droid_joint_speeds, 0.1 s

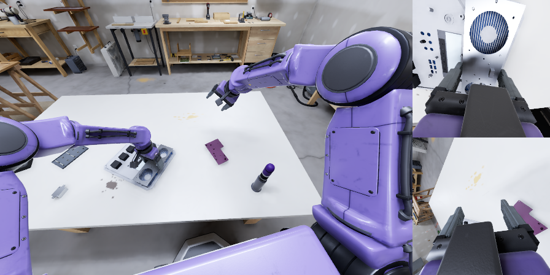R joints 143 8 6 86 28 -28 26, 682 -197 254, 56 28 -78, -44 -70 -57, 87. L joints 120 13 26 89 -30 -51 16, 539 163 40, 0 0 -100, -58 -81 0, 83. Torso joints 700. Base. Camera 127 -17 653, 64 -15 -75, -22 -97 0

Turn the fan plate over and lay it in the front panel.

[-0.16, -0.46, -0.32, -0.20, 0.15, -0.48, 0.85, 0.08, -0.01, 0.00, 0.00, -0.01, 0.00, -0.01, -0.01, 0.17, 0.000, 0.000, 0.000, 0.00]
